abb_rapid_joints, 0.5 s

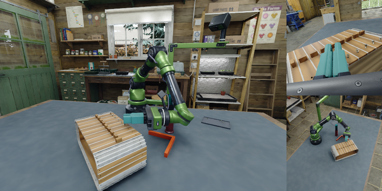R joints -35 51 1 93 -119 128 -81, 432 58 155, 25 -97 -1, -97 -25 2, 5. Camera 864 198 366, -95 -17 -26, -18 98 0
MoveAbsJ [-34.8,50.6,1.0,93.3,-119.0,128.2,-80.8], vmax, fine, tool0;
g_MoveTo 5.3;

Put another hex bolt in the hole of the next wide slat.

MoveAbsJ [-34.4,51.3,1.4,92.8,-118.5,127.5,-80.9], vmax, fine, tool0;
g_MoveTo 0.2;
